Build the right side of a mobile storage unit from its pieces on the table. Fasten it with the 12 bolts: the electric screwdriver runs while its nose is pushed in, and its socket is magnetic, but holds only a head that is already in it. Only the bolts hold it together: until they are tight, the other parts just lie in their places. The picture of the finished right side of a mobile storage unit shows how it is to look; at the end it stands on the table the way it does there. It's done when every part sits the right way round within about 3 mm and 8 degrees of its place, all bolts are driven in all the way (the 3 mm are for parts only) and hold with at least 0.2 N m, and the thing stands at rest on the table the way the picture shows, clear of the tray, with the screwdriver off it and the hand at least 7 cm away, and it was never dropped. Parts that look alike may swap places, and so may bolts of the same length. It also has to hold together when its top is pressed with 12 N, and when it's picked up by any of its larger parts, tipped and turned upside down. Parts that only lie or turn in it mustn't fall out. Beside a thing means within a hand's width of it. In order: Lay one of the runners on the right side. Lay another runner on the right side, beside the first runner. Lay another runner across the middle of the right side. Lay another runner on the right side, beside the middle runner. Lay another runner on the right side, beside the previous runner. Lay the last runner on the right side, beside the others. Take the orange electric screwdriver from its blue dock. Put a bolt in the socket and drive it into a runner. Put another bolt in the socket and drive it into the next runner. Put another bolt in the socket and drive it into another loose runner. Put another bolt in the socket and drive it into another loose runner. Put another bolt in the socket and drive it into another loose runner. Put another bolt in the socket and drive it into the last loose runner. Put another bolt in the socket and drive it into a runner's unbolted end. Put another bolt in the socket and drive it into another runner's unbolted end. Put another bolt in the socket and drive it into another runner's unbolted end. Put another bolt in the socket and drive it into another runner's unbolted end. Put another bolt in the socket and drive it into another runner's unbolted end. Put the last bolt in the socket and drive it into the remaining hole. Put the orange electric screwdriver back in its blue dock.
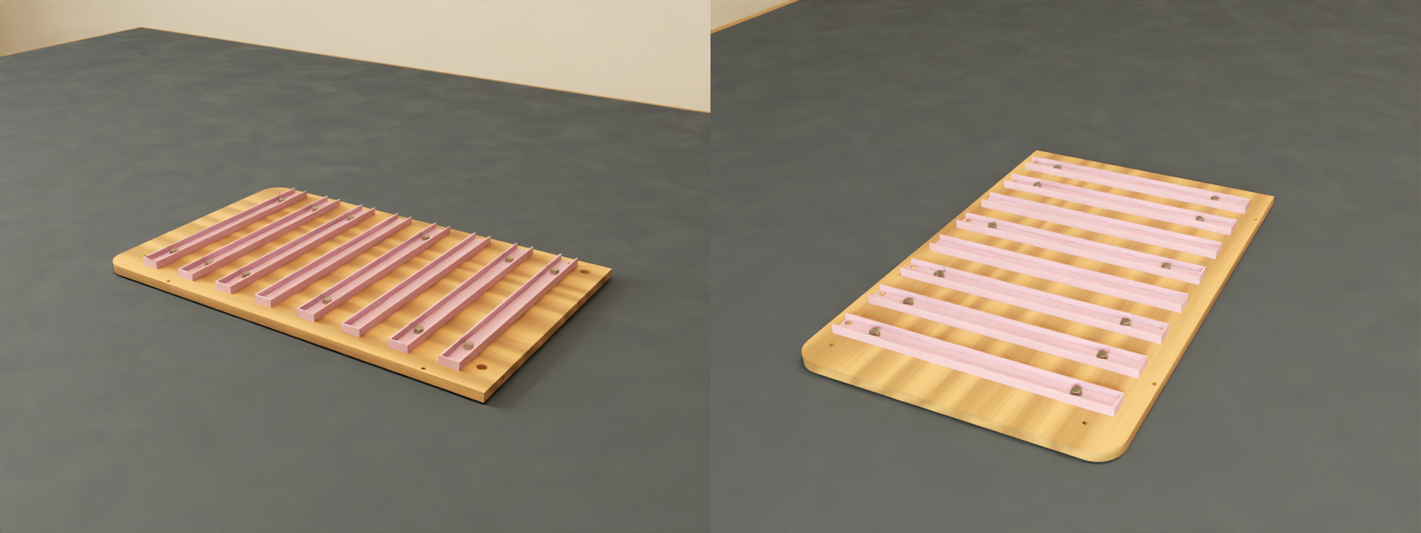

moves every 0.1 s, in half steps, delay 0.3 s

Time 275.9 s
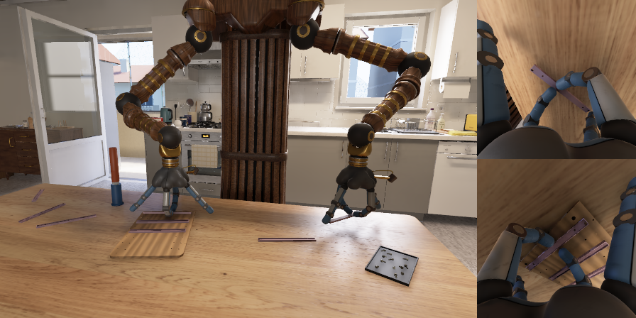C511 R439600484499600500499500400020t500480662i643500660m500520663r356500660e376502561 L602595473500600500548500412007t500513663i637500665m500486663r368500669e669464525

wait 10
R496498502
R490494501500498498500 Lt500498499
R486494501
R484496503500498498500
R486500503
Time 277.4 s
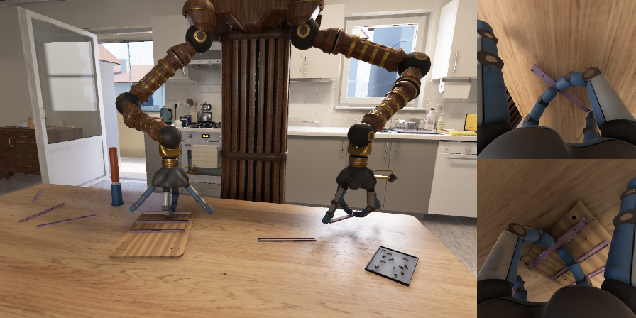C511 R439600484499600500500500400020t500480662i643500660m500520663r356500660e375502561 L602595473500600500548500412007t500513663i637500665m500486663r368500669e669464525

R488502501 Lt500498498
R492500501
hold
hold
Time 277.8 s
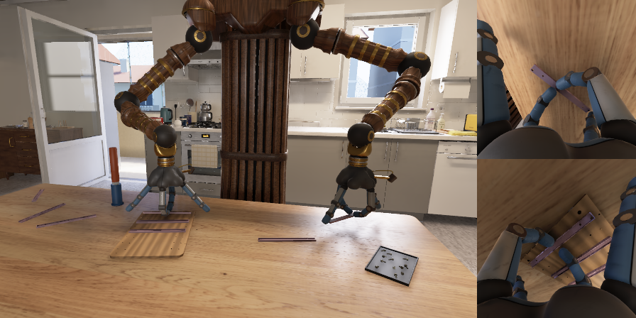C511 R436600484500600500501500400020t500480662i643500660m500520663r356500660e374501563 L602595473500600500548500412007t500513663i637500665m500487663r368500669e669464525

Rt500504500i503500497m500496500r498500498
Rm500495500
Rt500504500
Rt500504501m500495500r497500497
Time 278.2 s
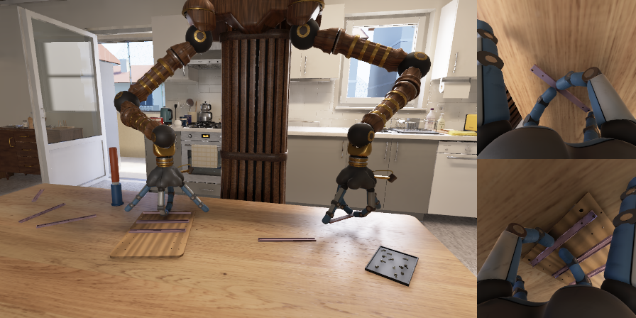C511 R435599484500600500501500400019t500481662i643500660m500520663r357500660e373501563 L602595473500600500548500412007t500513663i637500665m500487663r368500669e669464525

Rt500504501m500495500
Rt500505500m500495500
Rt500503500m500498500
Rt500502497i502500498m500497497r498500498
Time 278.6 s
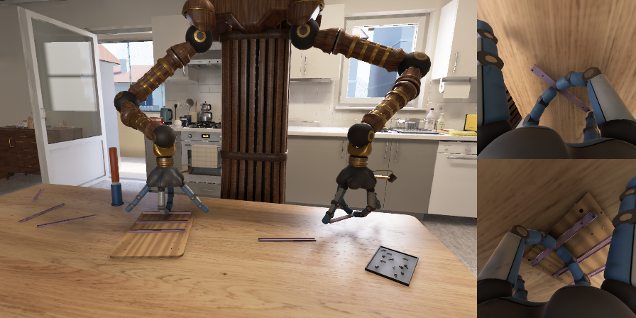C511 R435599484500600500501500400008t500486663i642500661m500514663r358500661e373501563 L602595473500600500548500412007t500513663i637500665m500487663r368500669e669464525

Rt500502497i499500500r501500500
Ri498500502r502500501
Ri499500501r501500501
Ri500500499r499500499
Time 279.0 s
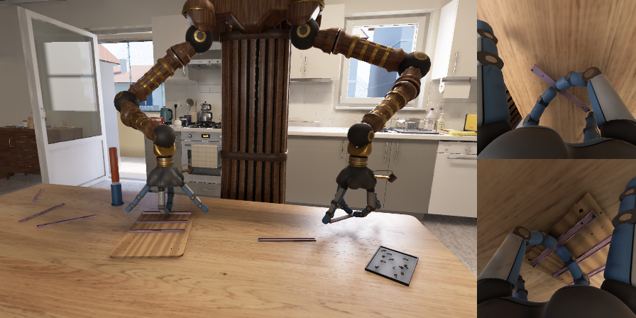C511 R435599484500600500501500400007t500486663i639500663m500513663r361500664e373501563 L602595473500600500548500412007t500513663i637500665m500487663r368500669e669464525

Ri500500499
Ri499500500r499500499
Ri494500504m500497498r502500501
Rr504500503
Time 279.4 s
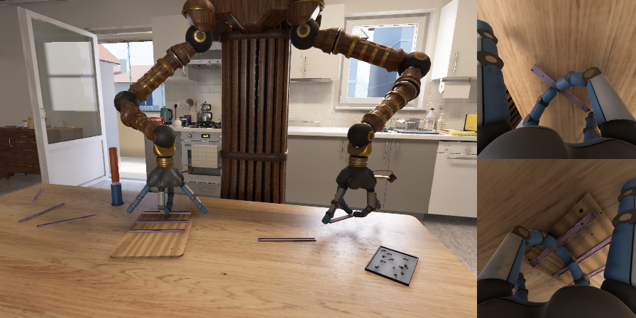C511 R435599484500600500501500400007t500486663i637500664m500513663r362500665e373501563 L602595473500600500548500412007t500513663i637500665m500487663r368500669e669464525

hold
Rr504500503
Rr502500501
hold
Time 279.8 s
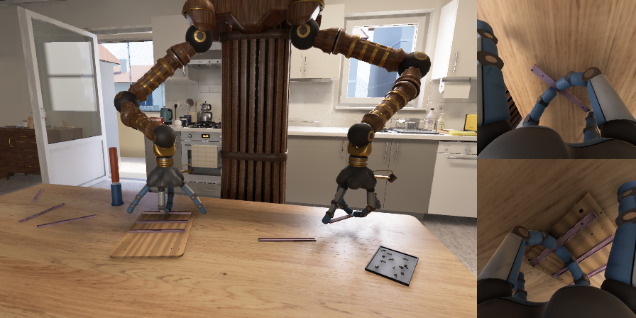C511 R435599484500600500501500400007t500486663i632500668m500513663r365500667e373501563 L602595473500600500548500412007t500513663i637500665m500487663r368500669e669464525

Rr501500500
hold
Rr501500501
hold
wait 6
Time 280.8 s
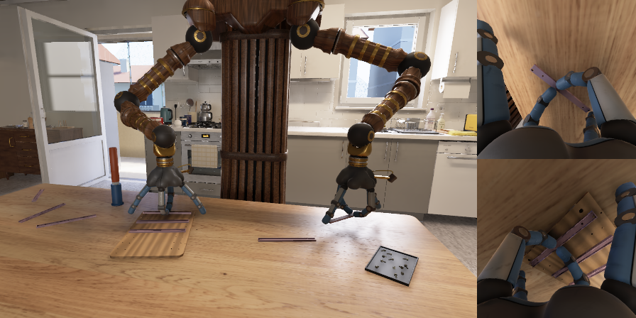C511 R435599484500600500501500400007t500486663i632500668m500513663r369500669e373501563 L602595473500600500548500412007t500513663i637500665m500487663r368500669e669464525

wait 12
Rm500498499
hold
hold
hold
Rt500503498
hold
Rm500497498
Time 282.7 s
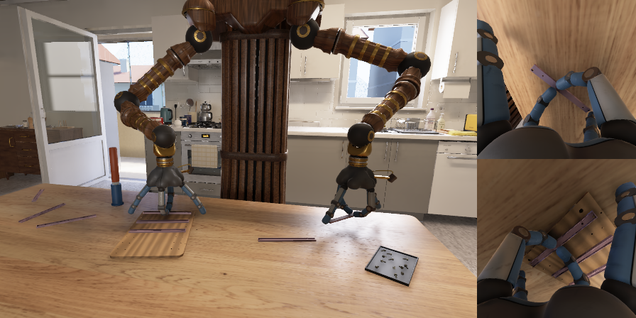C511 R435599484500600500501500400007t500487663i632500668m500513663r369500669e373501563 L602595473500600500548500412007t500513663i637500665m500487663r368500669e669464525

hold
hold
hold
hold
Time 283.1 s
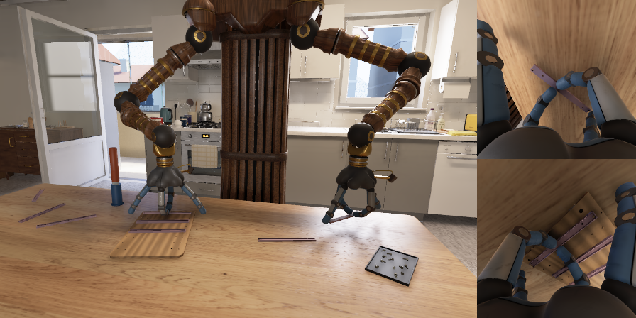C511 R435599484500600500501500400007t500487663i632500668m500514663r369500669e373501563 L602595473500600500548500412007t500513663i637500665m500487663r368500669e669464525

hold
Rt500502498
hold
hold
hold
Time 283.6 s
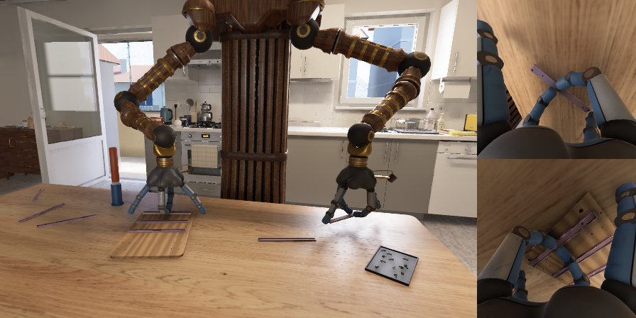C511 R435599484500600500501500400007t500487663i632500668m500514663r369500669e373501563 L602595473500600500548500412007t500513663i637500665m500487663r368500669e669464525

hold
hold
hold
hold
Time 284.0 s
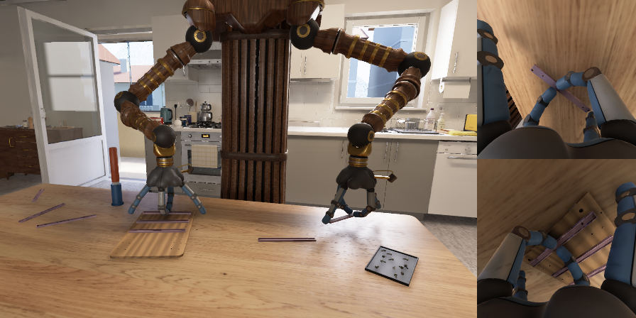C511 R435599484500600500501500400007t500487663i632500668m500514663r369500669e373501563 L602595473500600500548500412007t500513663i637500665m500487663r368500669e669464525

hold
hold
hold
hold
Rt500502499
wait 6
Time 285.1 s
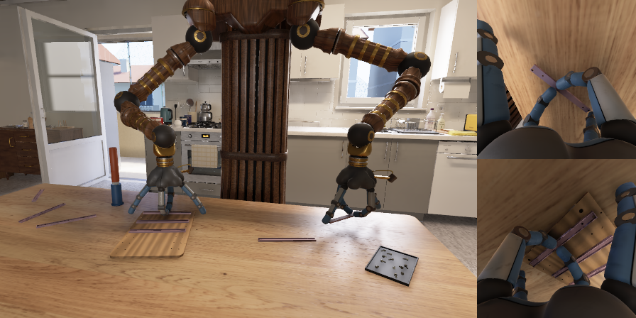C511 R435599484500600500501500400007t500487663i632500668m500514663r369500669e373501563 L602595473500600500548500412007t500513663i637500665m500487663r368500669e669464525

hold
Rm500496497
hold
hold
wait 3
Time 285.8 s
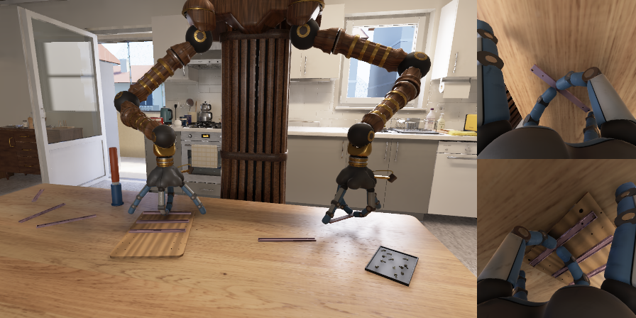C511 R435599484500600500501500400007t500487663i632500668m500513663r369500669e373501563 L602595473500600500548500412007t500513663i637500665m500487663r368500669e669464525

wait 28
Rm501497498
hold
hold
hold
hold
hold
hold
hold
hold
hold
Lt500498499
Lm500504497
hold
hold
hold
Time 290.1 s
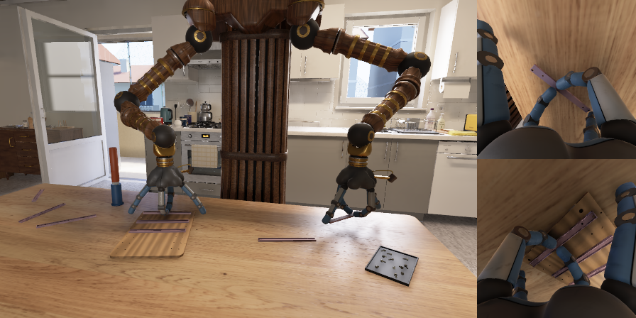C511 R435599484500600500501500400007t500487663i632500668m500513663r369500669e373501563 L602595473500600500548500412007t500513663i637500665m500487663r368500669e669464525

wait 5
Lm500503498
Lt500497498
hold
hold
hold
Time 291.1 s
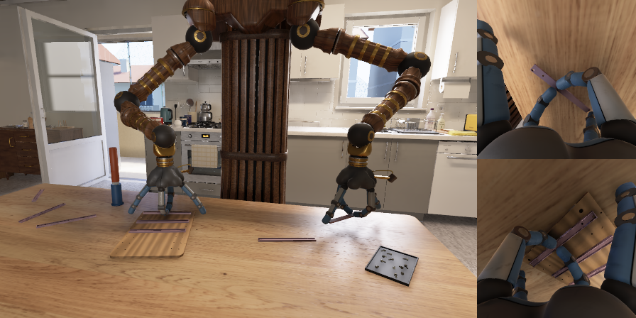C511 R435599484500600500501500400007t500487663i632500668m500513663r369500669e373501563 L602595473500600500548500412007t500513664i637500665m500487663r368500669e669464525

hold
R500500500504496500500
R500498500506492501500
R498500500506494501500
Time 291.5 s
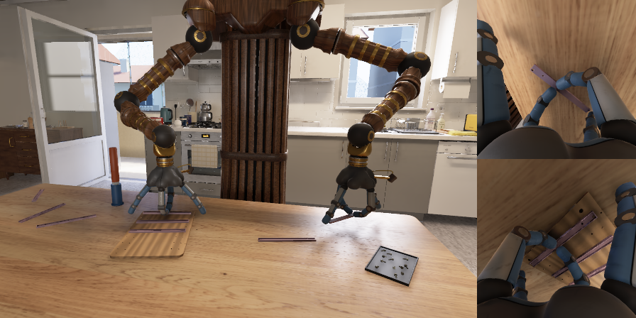C511 R435599484500600500501500400007t500487663i632500668m500513663r369500669e373501563 L602595473500600500548500412007t500513664i637500665m500487663r368500669e669464525

R498502502m500497498
R498504502
R500502504
R500502504
